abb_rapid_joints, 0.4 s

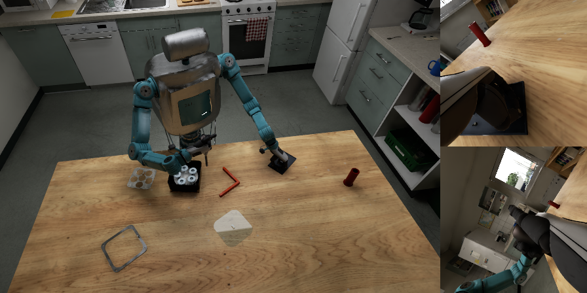R joints 41 29 -20 96 131 -69 37, 451 -90 1097, -63 72 30, 73 68 -8, 0, tips 67 95 79, 21 30 70, 5 31 60. L joints 42 17 -28 82 3 -80 68, 619 235 762, 7 -19 -98, -76 -65 7, 0, tips 18 -41 106, 19 -54 107, 7 -45 63. Torso joints 253. Base. Camera 1187 -458 1902, -58 34 -75, 53 85 -3
T_ROB_R: MoveAbsJ [41.2,29.4,-19.5,95.9,131.2,-68.9,37.3], vmax, fine, tool0;
T_ROB_R: g_MoveTo 0.0;
T_ROB_R: Set_thumb [66.5,95.1,79.0];
T_ROB_R: Set_index [21.1,30.2,69.5];
T_ROB_R: Set_middle [4.6,31.3,60.3];
T_ROB_L: MoveAbsJ [42.1,17.5,-28.2,82.1,3.4,-80.5,68.4], vmax, fine, tool0;
T_ROB_L: g_MoveTo 0.0;
T_ROB_L: Set_thumb [18.0,-41.2,105.8];
T_ROB_L: Set_index [18.9,-53.7,107.4];
T_ROB_L: Set_middle [6.7,-44.7,63.4];
Set_torso [252.5];
Set_base [0.0,0.0,0.0];

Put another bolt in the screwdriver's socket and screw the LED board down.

T_ROB_R: MoveAbsJ [41.3,29.5,-19.6,96.0,131.1,-68.9,37.3], vmax, fine, tool0;
T_ROB_R: Set_thumb [64.8,95.7,79.7];
T_ROB_R: Set_index [21.2,31.7,65.3];
T_ROB_R: Set_middle [4.8,34.6,57.4];
T_ROB_L: MoveAbsJ [42.3,17.6,-28.0,82.9,3.6,-81.5,68.2], vmax, fine, tool0;
T_ROB_L: Set_thumb [20.0,-57.4,95.7];
T_ROB_L: Set_index [22.0,-37.8,96.5];
T_ROB_L: Set_middle [6.7,-44.7,63.0];
Set_base [0.0,0.2,0.0];
